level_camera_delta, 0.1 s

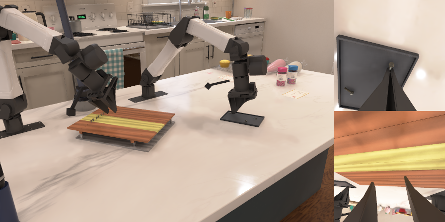R -209 361 926, 53 77 35, -78 28 56, 40. L 255 429 1058, 14 99 -8, 46 0 89, 2. Camera 1209, -1 37 93, 100 3 0

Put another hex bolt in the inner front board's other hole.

R539488504492506488500 L491494494496498502498
